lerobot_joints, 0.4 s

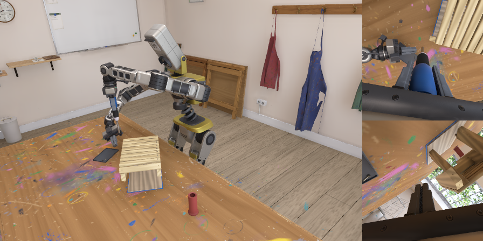R joints 42 53 -67 96 -51 30 -49, 472 -97 99, 30 88 -37, -77 46 44, 2. L joints 115 1 -93 65 -67 98 34, 455 -44 353, 0 0 -100, 53 85 0, 36. Torso joints 395. Base. Camera 992 1244 868, -55 -72 -42, -77 63 -6
{"right_j1.pos": 42.4, "right_j2.pos": 52.8, "right_j3.pos": -66.6, "right_j4.pos": 96.3, "right_j5.pos": -50.9, "right_j6.pos": 29.9, "right_j7.pos": -49.0, "right_grip.pos": 2, "left_j1.pos": 114.6, "left_j2.pos": 0.9, "left_j3.pos": -92.5, "left_j4.pos": 65.3, "left_j5.pos": -66.7, "left_j6.pos": 98.3, "left_j7.pos": 33.9, "left_grip.pos": 33, "t1.pos": 395.2, "forward.pos": 0.0, "left.pos": 0.0, "turn_left.pos": 0.0}

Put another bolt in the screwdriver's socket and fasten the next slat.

{"right_j1.pos": 22.7, "right_j2.pos": 43.3, "right_j3.pos": -44.9, "right_j4.pos": 92.0, "right_j5.pos": -41.5, "right_j6.pos": 37.6, "right_j7.pos": -93.3, "right_grip.pos": 5, "left_j1.pos": 110.2, "left_j2.pos": -0.6, "left_j3.pos": -94.9, "left_j4.pos": 65.8, "left_j5.pos": -69.6, "left_j6.pos": 93.6, "left_j7.pos": 34.6, "left_grip.pos": 24, "t1.pos": 395.4, "forward.pos": -0.1, "left.pos": 0.0, "turn_left.pos": 0.0}
